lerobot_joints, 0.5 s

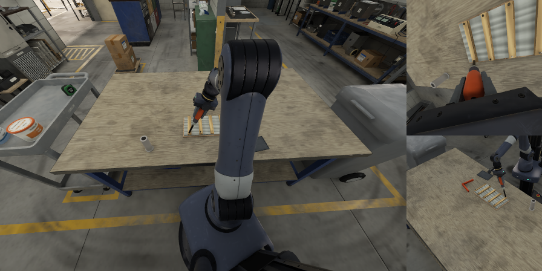R joints 21 28 88 25 66 -14, 495 -75 176, 14 36 -92, -28 -88 -39, 34. Torso joints 430. Base. Camera 8 121 688, 55 -25 -80, -42 -91 0
{"j1.pos": 21.0, "j2.pos": 28.3, "j3.pos": 88.4, "j4.pos": 25.1, "j5.pos": 65.5, "j6.pos": -14.1, "grip.pos": 31, "t1.pos": 429.9, "forward.pos": 0.0, "left.pos": 0.0, "turn_left.pos": 0.0}

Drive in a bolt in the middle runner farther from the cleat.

{"j1.pos": 25.2, "j2.pos": 29.1, "j3.pos": 88.8, "j4.pos": 29.7, "j5.pos": 67.3, "j6.pos": -20.3, "grip.pos": 22, "t1.pos": 430.0, "forward.pos": -0.1, "left.pos": 0.0, "turn_left.pos": 0.0}
